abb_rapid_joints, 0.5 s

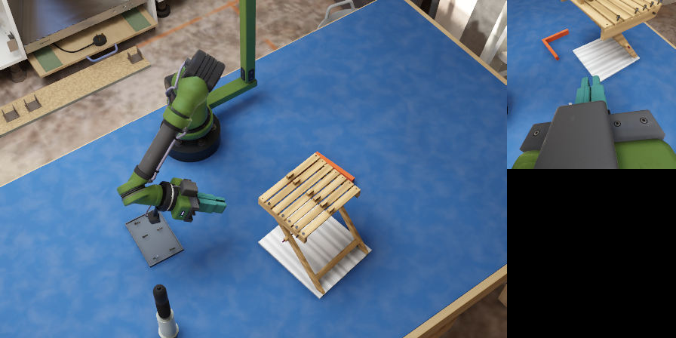R joints 7 34 -52 115 22 128 150, 327 -110 166, 36 80 -49, 93 -32 16, 6. Camera 1139 -574 1605, -48 33 -81, 57 82 0
MoveAbsJ [6.6,34.4,-51.8,114.8,21.8,127.6,149.9], vmax, fine, tool0;
g_MoveTo 6.1;

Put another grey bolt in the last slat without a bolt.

MoveAbsJ [13.9,32.4,-33.1,108.6,17.9,151.5,150.6], vmax, fine, tool0;
g_MoveTo 0.0;
